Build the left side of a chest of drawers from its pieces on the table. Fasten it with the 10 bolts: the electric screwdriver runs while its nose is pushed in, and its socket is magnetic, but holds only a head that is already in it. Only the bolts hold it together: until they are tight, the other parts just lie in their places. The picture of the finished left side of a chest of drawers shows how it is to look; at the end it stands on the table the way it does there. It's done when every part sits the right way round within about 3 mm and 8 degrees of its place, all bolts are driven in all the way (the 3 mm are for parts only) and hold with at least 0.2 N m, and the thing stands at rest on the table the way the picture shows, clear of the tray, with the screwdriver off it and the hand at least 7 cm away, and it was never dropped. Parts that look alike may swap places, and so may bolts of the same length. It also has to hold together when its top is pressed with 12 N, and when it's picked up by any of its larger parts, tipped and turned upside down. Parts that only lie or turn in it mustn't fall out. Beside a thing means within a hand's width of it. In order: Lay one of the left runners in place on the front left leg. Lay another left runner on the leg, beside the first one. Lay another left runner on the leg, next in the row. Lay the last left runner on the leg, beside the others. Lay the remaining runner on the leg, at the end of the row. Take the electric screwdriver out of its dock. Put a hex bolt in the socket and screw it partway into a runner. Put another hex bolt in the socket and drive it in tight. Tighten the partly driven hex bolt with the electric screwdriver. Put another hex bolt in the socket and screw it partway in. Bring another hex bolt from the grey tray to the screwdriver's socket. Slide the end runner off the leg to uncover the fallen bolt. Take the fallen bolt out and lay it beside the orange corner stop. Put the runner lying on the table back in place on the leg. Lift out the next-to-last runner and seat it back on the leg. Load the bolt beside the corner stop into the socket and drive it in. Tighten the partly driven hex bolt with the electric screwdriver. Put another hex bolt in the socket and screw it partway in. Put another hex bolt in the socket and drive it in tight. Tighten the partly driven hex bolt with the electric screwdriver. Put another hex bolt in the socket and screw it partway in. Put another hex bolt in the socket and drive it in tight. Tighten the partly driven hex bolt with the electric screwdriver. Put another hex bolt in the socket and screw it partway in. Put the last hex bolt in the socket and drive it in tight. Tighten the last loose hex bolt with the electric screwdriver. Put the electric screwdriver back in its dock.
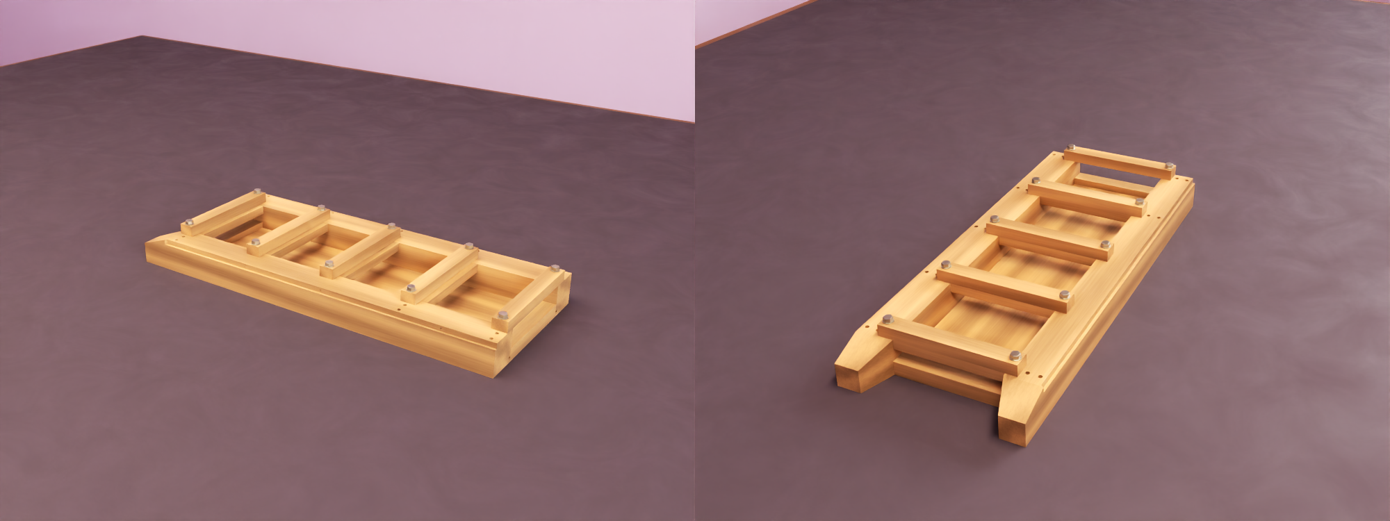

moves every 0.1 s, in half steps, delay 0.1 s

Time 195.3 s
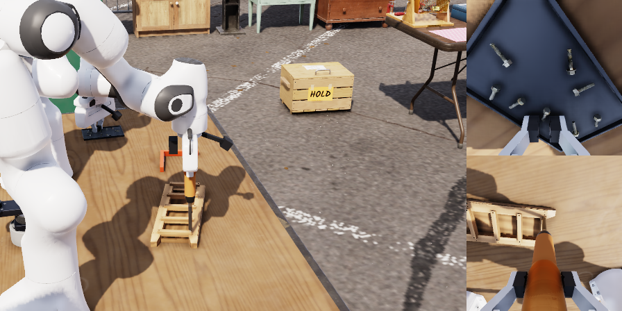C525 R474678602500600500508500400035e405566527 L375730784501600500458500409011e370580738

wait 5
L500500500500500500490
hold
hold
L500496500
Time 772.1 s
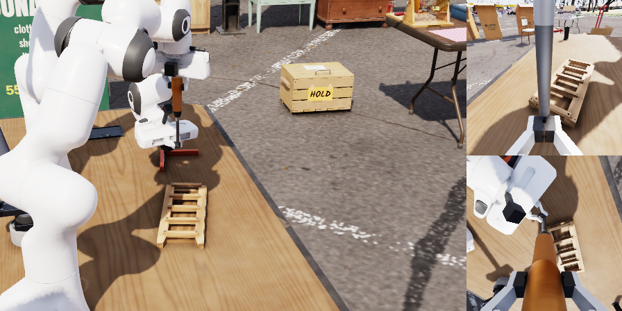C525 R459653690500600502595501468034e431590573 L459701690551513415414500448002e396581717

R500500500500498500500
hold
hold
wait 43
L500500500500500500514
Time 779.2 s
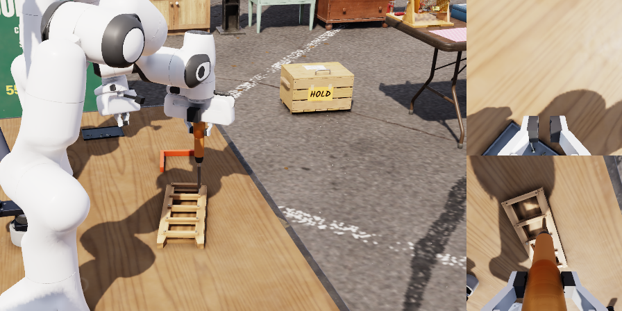C525 R478673652500600502595501469034e429576552 L399716765519593469458480411011e372572718

L400518532532480526500
L404518524530480524500
L417524519526482521500
L432530513523486517500
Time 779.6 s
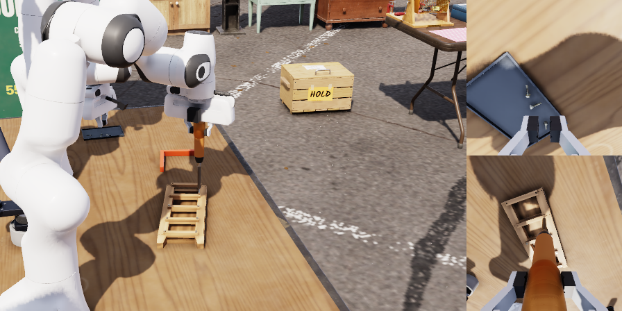C525 R478673652500600502595500469034e429576552 L380720771506599492475494403011e371572719

L454532507516492511500
L471530503509494508500
L488524500
L496518497
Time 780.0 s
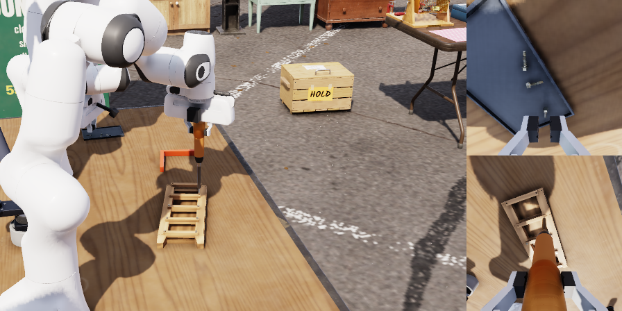C525 R478673652500600502595500469034e429576552 L372726772501600500480500402011e377576726

L500508500502500502500
hold
hold
hold
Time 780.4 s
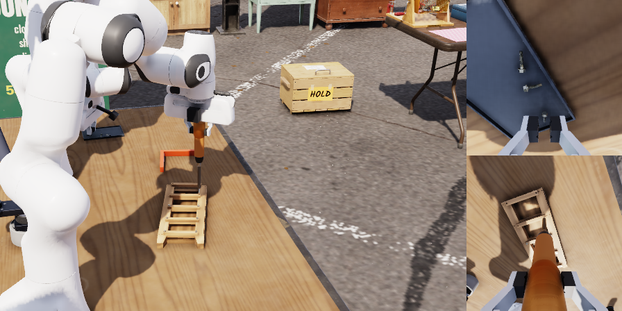C525 R478673652500600502595500469034e429576552 L372727772500600500480500402011e378577728

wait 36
R500500500 L500502500
R500502500 L498506500
R500506498 L498510500
L498510500
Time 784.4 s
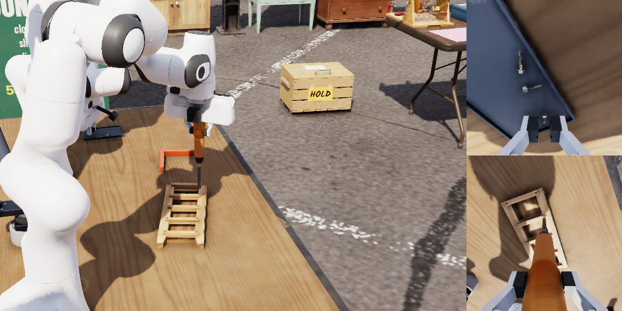C525 R478674652500600502595500469034e429576552 L372728772500600500480500402011e378578729

R500502500 L500508500
R500502502 L500506502
R500504500 L500506500
R500504500 L500504500
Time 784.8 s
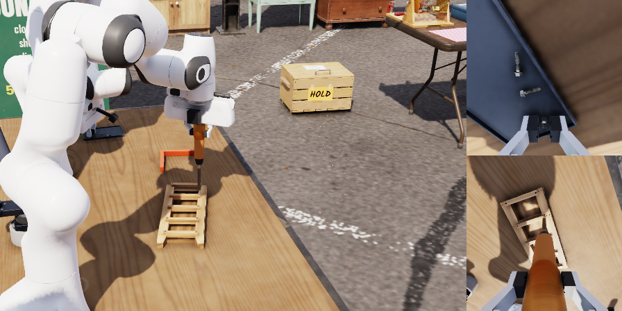C525 R478675652500600502595500469034e430577553 L372729772500600500480500402011e378579731

R500504500 L500504500
hold
L500502500500500500489
hold
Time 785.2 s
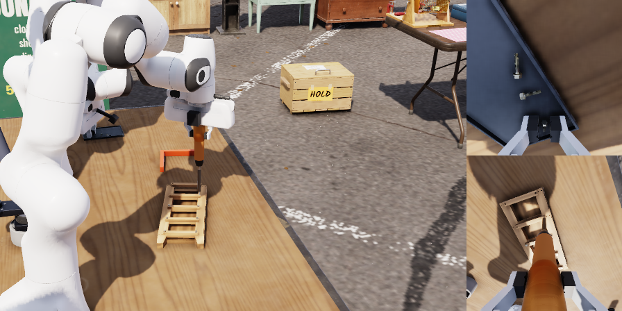C525 R478676652500600502595500469034e430577553 L372730772500600500480500402011e378580732

hold
hold
hold
L500498500
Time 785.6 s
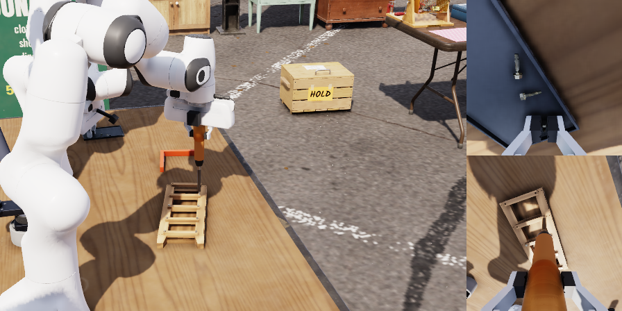C525 R478676652500600502595500469034e430577553 L372730772500600500480500402006e378580732

L500496500
L502496500
L506496503
L511498506
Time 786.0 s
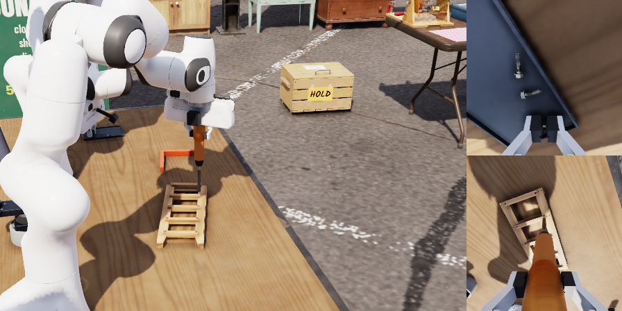C525 R478676652500600502595500469034e430577553 L373729772500600500480500402006e379579731

L513500507
L509500504
L506502503
hold
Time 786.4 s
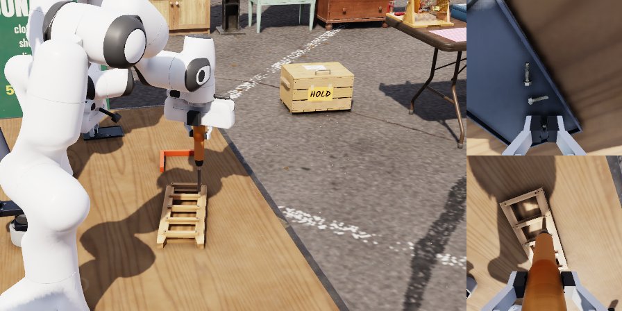C525 R478676652500600502595500469034e430577553 L375729773500600500480500402006e380579731

L502504502
hold
L500502500498500500514
L498500500500500500506
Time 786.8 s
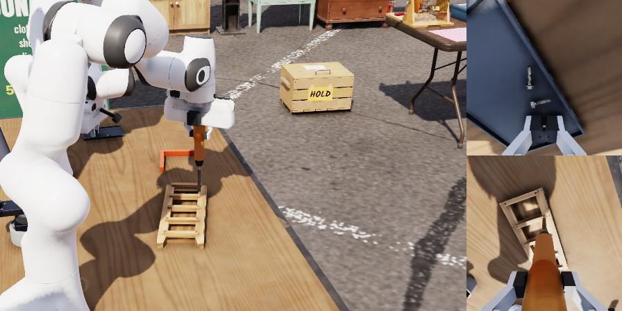C525 R478676652500600502595500469034e430577553 L375730773500600500480500402006e380580732

hold
hold
L500498500
L500494500
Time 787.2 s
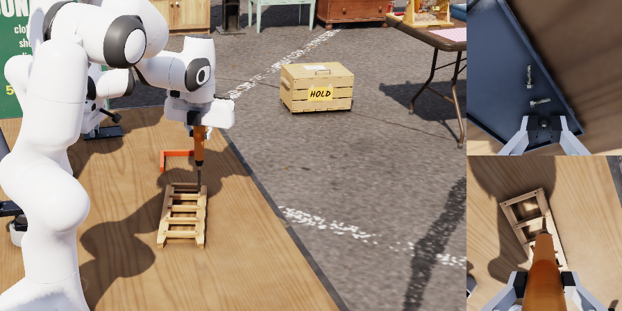C525 R478676652500600502595500469034e430577553 L375730773500600500480500402012e380580732

L502490500
L502488500
L498486500500500500503
L490488500
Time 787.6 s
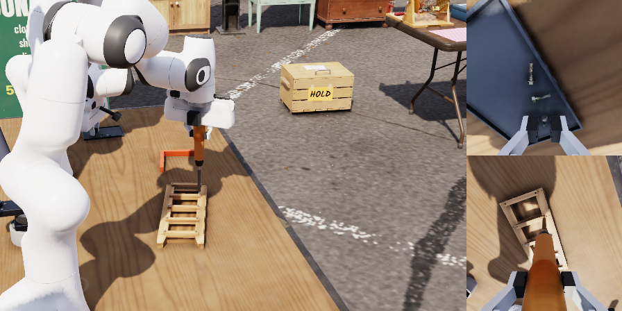C525 R478676652500600502595500469034e430577553 L375728773500600500480500402015e379578728

L483492503500500500495
L483496505
L481500504
hold
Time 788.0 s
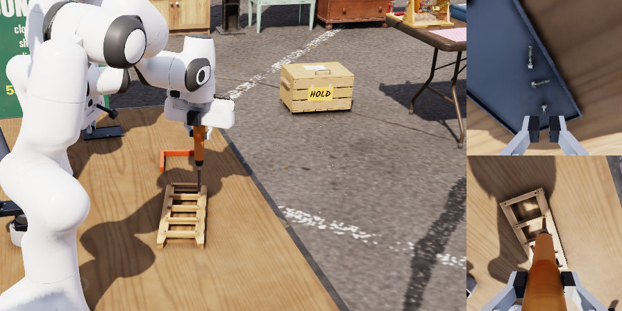C525 R478676652500600502595501469034e430577553 L371726774500600500480500402010e377577728

hold
L500500500
hold
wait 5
Le513502494
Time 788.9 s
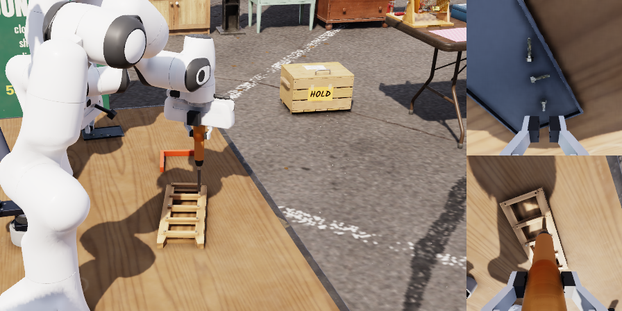C525 R478676652500600502595500469034e430577553 L370727774500600500480500402010e377577728

hold
hold
hold
hold
hold
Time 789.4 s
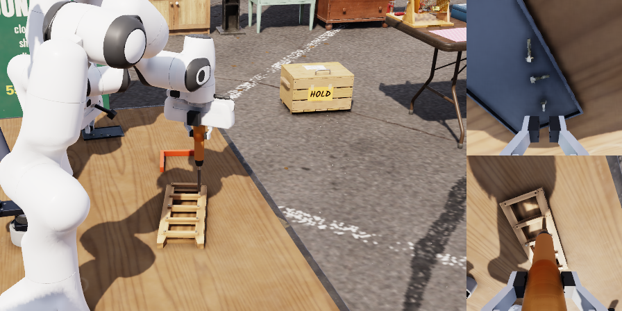C525 R478676652500600502595500469034e430577553 L370727774500600500480500402010e379577728

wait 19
R500500500 L500504502
R500502500 L500510502500498500500
R500504500 L500512500
R500504500 L500510500
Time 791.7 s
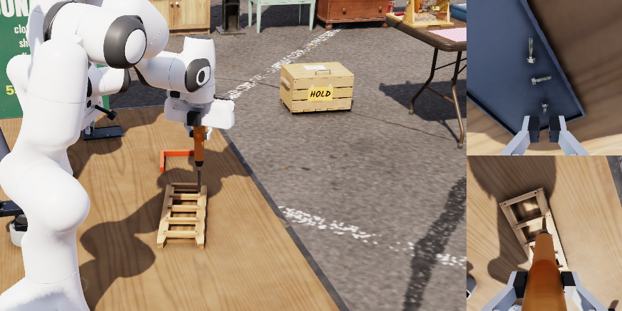C525 R478677652500600502595500469034e430577553 L370728774500600500481500402010e380579730

R500506500 L500508500
R500508500 L500508500
R500510500 L500506500
R500512500 L500504500
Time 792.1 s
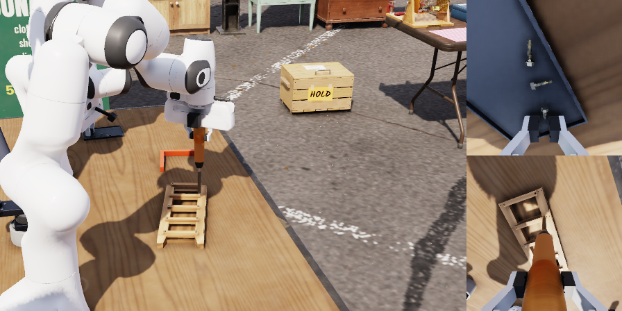C525 R478678652500600501595500469034e431577554 L370730774500600500480500402010e380580732

R500510500 L500504500
R500510498
hold
L500502500
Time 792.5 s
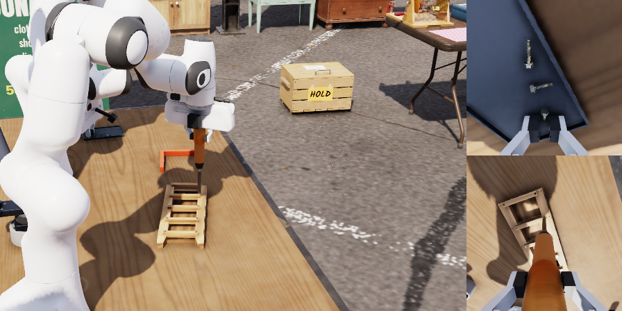C525 R478678652500600502595501469034e431577554 L370730774500600500481500402010e381580732

hold
hold
hold
R500510500 L500502500
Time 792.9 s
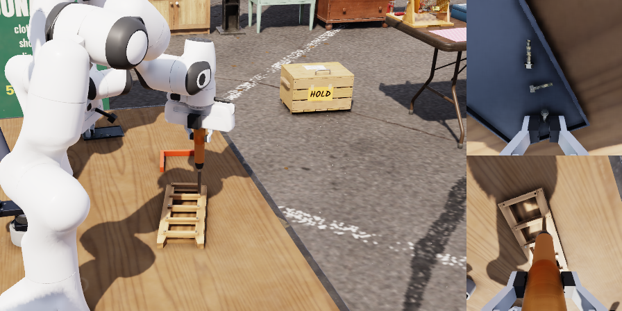C525 R478678652500600502595501469034e431577554 L370730774500600500481500402010e381581733

hold
hold
hold
hold
